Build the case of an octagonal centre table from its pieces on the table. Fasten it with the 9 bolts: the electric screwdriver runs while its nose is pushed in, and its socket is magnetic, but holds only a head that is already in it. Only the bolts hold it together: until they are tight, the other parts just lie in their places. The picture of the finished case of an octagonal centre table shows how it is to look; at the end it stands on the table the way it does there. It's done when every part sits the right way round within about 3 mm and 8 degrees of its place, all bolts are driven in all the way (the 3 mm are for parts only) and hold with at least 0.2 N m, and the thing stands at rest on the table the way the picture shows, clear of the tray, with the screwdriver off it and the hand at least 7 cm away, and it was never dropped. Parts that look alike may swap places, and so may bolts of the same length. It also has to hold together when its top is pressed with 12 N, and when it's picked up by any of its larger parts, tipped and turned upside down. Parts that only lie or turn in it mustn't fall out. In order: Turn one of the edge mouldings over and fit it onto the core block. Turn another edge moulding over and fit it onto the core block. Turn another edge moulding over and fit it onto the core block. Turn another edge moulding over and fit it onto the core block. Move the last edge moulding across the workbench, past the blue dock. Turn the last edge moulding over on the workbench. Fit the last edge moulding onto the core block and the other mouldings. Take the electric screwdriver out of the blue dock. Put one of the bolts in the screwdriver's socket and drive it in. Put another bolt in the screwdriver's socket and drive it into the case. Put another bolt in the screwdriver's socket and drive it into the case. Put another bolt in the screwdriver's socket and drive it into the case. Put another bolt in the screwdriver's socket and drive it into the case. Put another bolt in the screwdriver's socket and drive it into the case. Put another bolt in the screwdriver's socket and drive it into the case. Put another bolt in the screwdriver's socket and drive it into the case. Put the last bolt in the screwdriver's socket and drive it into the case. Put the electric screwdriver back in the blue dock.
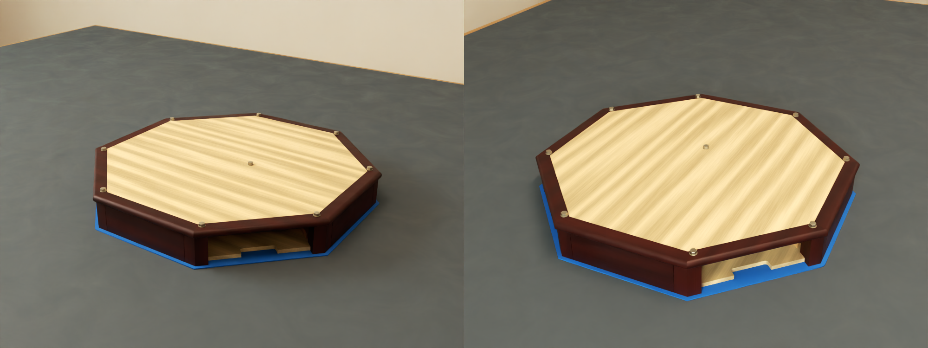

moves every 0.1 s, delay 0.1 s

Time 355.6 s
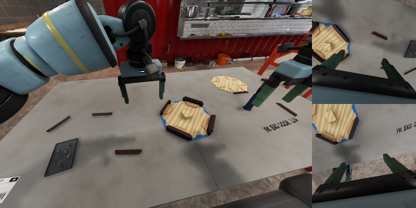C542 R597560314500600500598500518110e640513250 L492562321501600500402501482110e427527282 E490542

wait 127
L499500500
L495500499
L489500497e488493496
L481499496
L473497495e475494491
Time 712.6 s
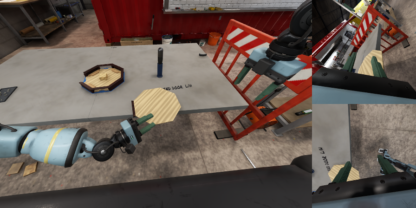C551 R586570320500600500538500407079e637534265 L501604309584506553514594468044e387565271 E495551

L517497484485515501500
L513497483485515502500
L510498483485515504500
L508500484484514507500
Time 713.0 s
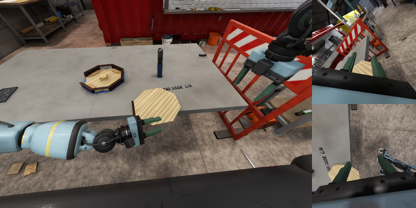C551 R586571320500600500538500407079e637534265 L508603302594517530503583445044e387564271 E495551

L504502484484512510500
L500503485484510511500e501491505
L496504486484508513500e500495502
L491505489485506516500e500495502
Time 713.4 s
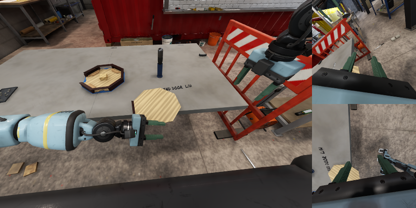C551 R586570320500600500538500407079e637534265 L510603295593536507481566427044e387560273 E495551

L488505492485505517500e501493502
L484507494486502518500e501494502
L481505497488500520500e501493502
L477505499489497521500e501494502
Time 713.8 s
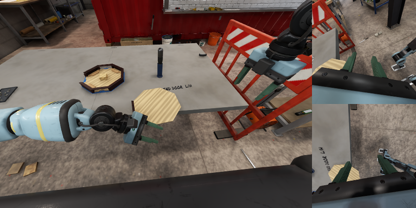C551 R586570320500600500538500407079e637534265 L504606291580559492462541417044e387557273 E495551

L475503502490495521500e501493502
L473502504491493521500e501494502
L472499506493492521500e501494502
L470499507495490521500e501494502
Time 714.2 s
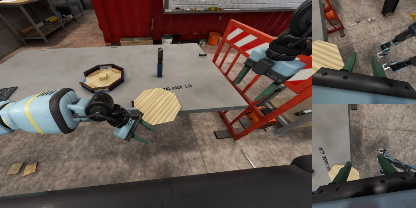C551 R586570320500600500538500407079e637534265 L492607292559580488461515409044e387555274 E495551

L470497508496489520500e501494502
L471495509497489519500e501495501
L472493509498488517500e501495501
L473492509499488516500e500495501
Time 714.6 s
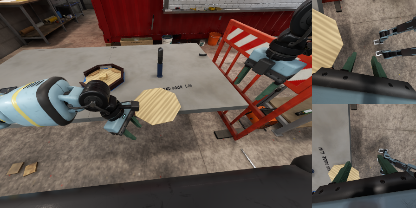C551 R586570320500600500538500407079e637534265 L479605296535593491475500403044e387553274 E495551

L473491508500488515500e501496502
L476490508501489514500e501495501
L478491506501489512500e501496501
L481490507502490511500
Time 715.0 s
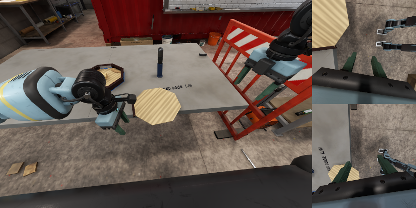C551 R586570320500600500538500407079e637534265 L468601300516599495493496400044e387551274 E495551

L483493505501491510500e501498501
L486492504501493507500
L489495503501495505500e500500500
L492496502501496505500
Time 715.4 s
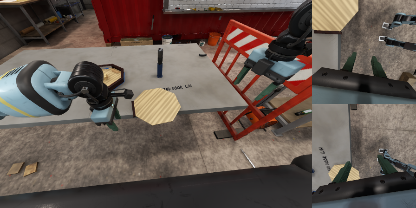C551 R586571320500600500538500407079e637535265 L461598302503600498506498400044e387550275 E495551

L496497501501497503500
L498498501
hold
hold
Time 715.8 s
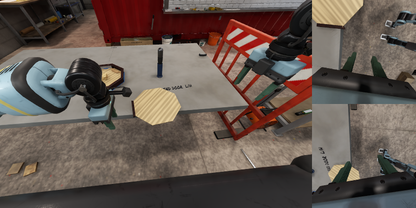C551 R586570320500600500538500407079e637534265 L459596302500600499510499401044e387549275 E495551

hold
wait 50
R499500501 L500500502500500500503
R495500504 L500499506
R490501509500501500500 L500499513500499500508
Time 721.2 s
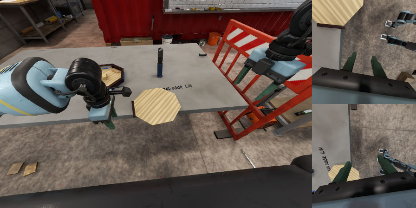C551 R586570320500600500538500407079e636534266 L459596303500600499510499400047e387549275 E495551

R485502515 L501500523500498500500
R480503520500501500500 L502502532500497500511
R474506525500502500500 L502505540500497500500
R469509528500503500500 L502510544500497500509
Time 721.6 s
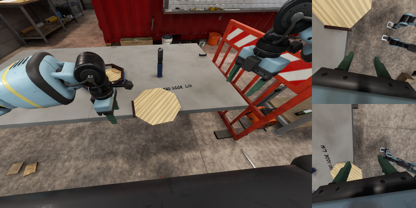C551 R578571328500600500536500407079e629533276 L459597314500600499513499401064e393549279 E495551

R467512530 L503516545500496500500
R467515530500502500500 L503522542501496500505
R469519529501503500500 L502529537501496500500
R471523527501503500500e472504522 L501534530501497500500
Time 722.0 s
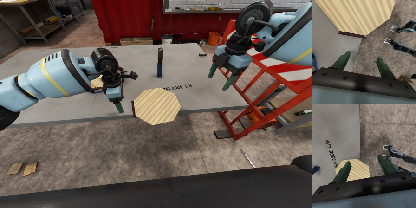C551 R564577341500600499532499405079e616535288 L461605333500600499519499402078e403553284 E495551

R473526526 L500535522501497501500e516514505
R474528525501502500500e471510518 L499533515
R476531523501503501500 L501527511501499500500
R481540519500503500500 L501528503500499500504
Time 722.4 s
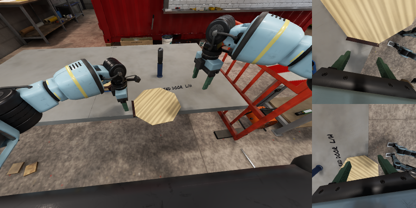C551 R552590353500600499529499404079e603540297 L461620343499600499523499403078e409560287 E495551

R484540518501503500500 L500517501
R486541515 L500508500
R489541512500502500500 L500504500501500500497
R491539510500502500500 L500502501
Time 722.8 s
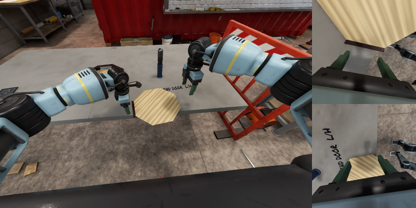C551 R545608360500600499525499403079e593549301 L461626343499600499523499403081e410562286 E495551

R494536507
R496531504501501500500
R499523502
R501516501
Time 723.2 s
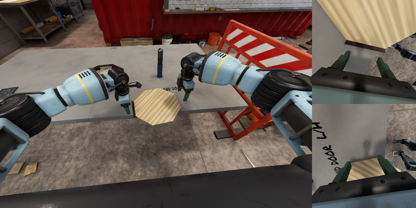C551 R542623362500600499523499403079e588555302 L461627343499600500523500403079e410562286 E495551

R500510500
R500506500
hold
hold
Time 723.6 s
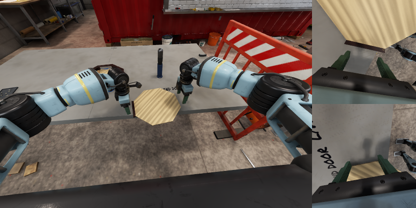C551 R543627363500600499523499403079e588557302 L461627343499600500523500403079e410562286 E495551

hold
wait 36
R499502500 L501502500
R498504500 L501504500
R498505500 L501505500
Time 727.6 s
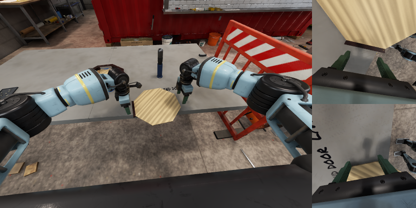C551 R542628363500600500523499403079e587557302 L461628343499600500523500403079e410563286 E495551

R499505500 L501505500
R499506500 L501506500
R499506500 L501506500
R498505500 L501505501
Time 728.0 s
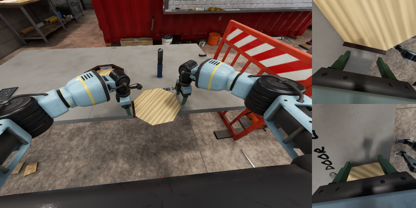C551 R542630363500600499523499403079e586559302 L461630343499600500523500403079e411564286 E495551

R498505500 L501504501
R498505500 L502504500
R498504500 L502504500
R498502500 L502503500
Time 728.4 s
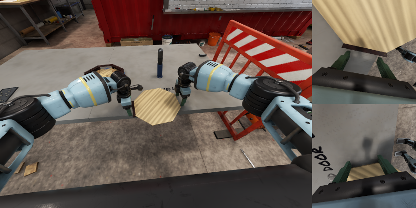C551 R541632363500600499523499403079e585560302 L462632344499600500523500403079e412565286 E495551

hold
hold
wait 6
R499500499 L501500501
R496500499 L504500502
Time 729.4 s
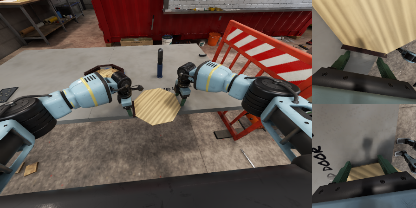C551 R540632362500600500523500403079e585560302 L463632344499600500523500403079e412565287 E495551

R494500499 L506499502
R493500498 L507499502
R490500498 L509500502500500499500
R489500497 L510500502
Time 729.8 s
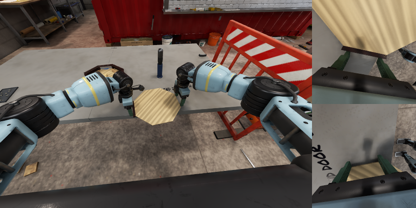C551 R540632362502600500523499403079e584560303 L463632344498600499523499403079e414565287 E495551

R488500497 L511500502
R487500497 L512500502
hold
hold
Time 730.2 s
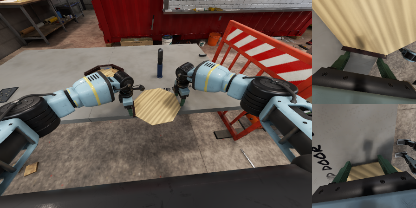C551 R540632362503600500523499403079e583560303 L463632344496600498523499403079e415565288 E495551

hold
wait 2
R487501497e498506499
hold
R487499497 L512498502
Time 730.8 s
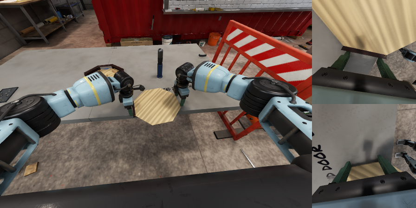C551 R540632362504600500523499403079e583561302 L463632344496600498523499403079e415565288 E495551

R487495497 L512495502
R487490497 L512490502
R487484496 L513483502
R487480496 L513478501
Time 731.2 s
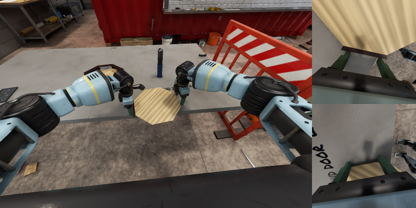C551 R540628362504600500523499403079e585559302 L463629344496600498523499403079e415563288 E495551

R487478496 L513476501
R486479496 L512476501
R486479496 L512477501
R486482496 L513480501
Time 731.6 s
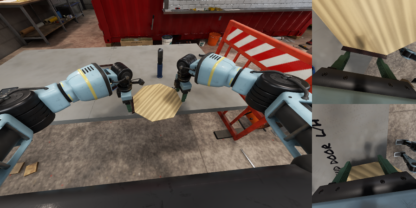C551 R540620362504600500523499403079e586554303 L463620344496600498523499403079e413559288 E495551

R486486497 L512485501
R486491497 L512490501
L512494501
hold
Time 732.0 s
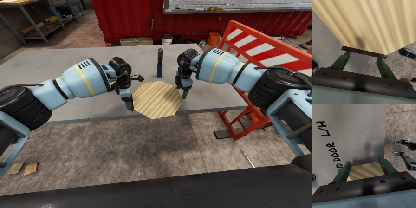C551 R540616362504600500523499403079e586553303 L463617344496600498523499403079e413557288 E495551

hold
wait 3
B502503500
B504506500
B507509500
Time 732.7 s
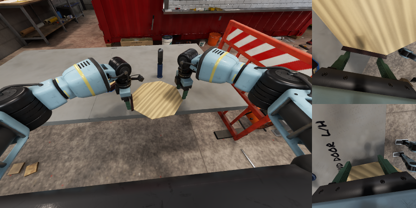C551 R540616362504600500523499403079e586553303 L463616344496600498523499403079e412557289 E495551

B509512500
B511515500
L512498501 B513518500
B515520500
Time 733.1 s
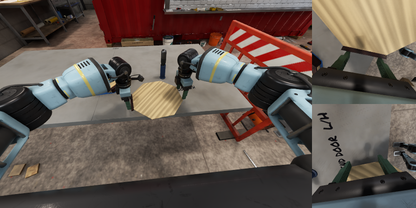C551 R540616362504600500523499403079e586553303 L463616344496600498523499403079e413557289 E495551

B517523500
B518525500
B520528500
B522530500
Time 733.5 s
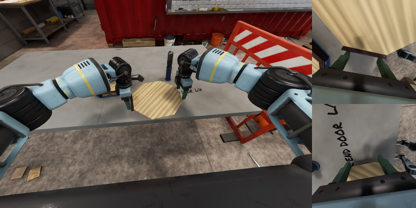C551 R540616362504600500523499403079e586553303 L463616344496600498523499403079e413557289 E495551

B523532500
B524533500
B526535500
B526536500
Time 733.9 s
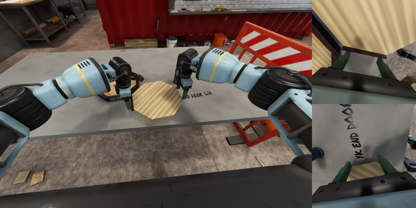C551 R540616362504600500523499403079e586553303 L463616344496600498523499403079e413557289 E495551

B527537500
B528538499
B528539499
B528539500
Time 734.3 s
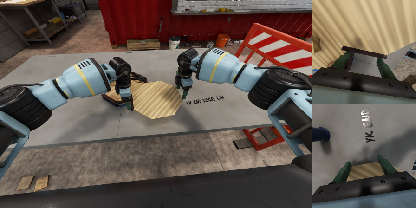C551 R540616362504600500523499403079e586553303 L463616344496600498523499403079e413557288 E495551

B528538500
B528538500
B527538500
B527537500
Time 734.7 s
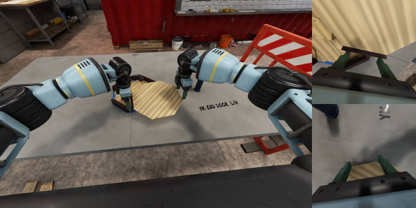C551 R540616362504600500523499403079e586553303 L463617344496600498523499403079e413557288 E495551

R486499496 B526536500
B525534500
B524533500
B523532500
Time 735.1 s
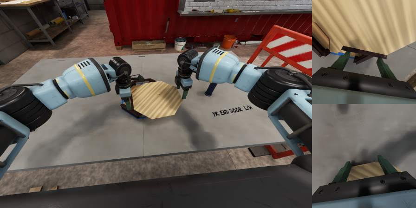C551 R540616362504600500523499403079e586553303 L463617344496600498523499403079e413557288 E495551

B522529500
B520527500
B518525500
B516523500
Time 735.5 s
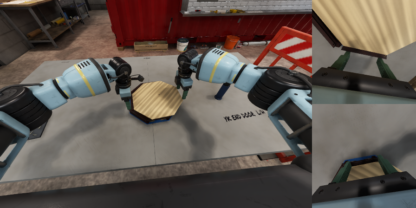C551 R540616362504600500523499403079e586553303 L463617344496600498523499403079e413557288 E495551

B515520500
B513517500
B511514500
B508511500
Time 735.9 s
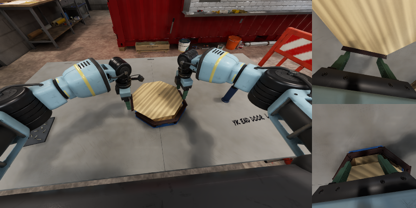C551 R540616362504600500523499403079e586553303 L463617344496600498523499403079e413557288 E495551

B506509500
B504506500
hold
hold
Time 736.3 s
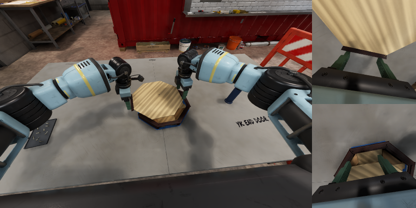C551 R540616362504600500523499403079e587553303 L463617344496600498523499403079e413557288 E495551

hold
hold
hold
hold
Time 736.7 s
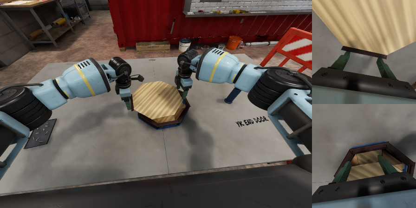C551 R540616362504600500523499403079e586553303 L463617344496600498523499403079e413557288 E495551

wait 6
R486498496
R489498495 L515497500
R492499492499501505500 L517497499
R494501492 L519498500501501496500
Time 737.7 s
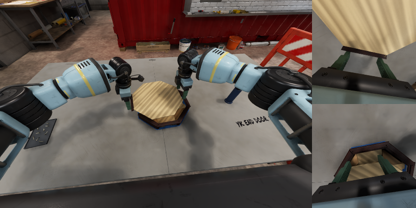C551 R541616362504600500523499403079e588553302 L464616344496600498523499403079e413557289 E495551

R495502490499502504500 L520500500501501496500
R496504491 L520502500501502496500
R495505492499501504500 L520503499
R495506492499501504500 L520504499501501496500
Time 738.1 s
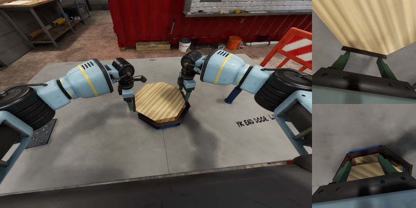C551 R544617359504600500520499402079e593554301 L467618344496600498520499402079e416558289 E495551

R494505492500501504500 L519504499
R491505494500501504500 L516504501501501495500
R488504496 L514503501
R487502497 L513501501
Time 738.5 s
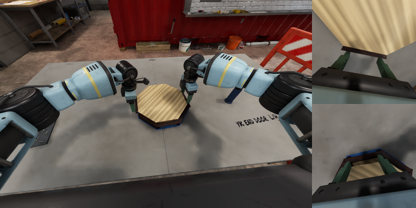C551 R547620358503600500518499402079e595555300 L469621344496600498518499402079e417560289 E495551

hold
hold
hold
L513497500501499496500
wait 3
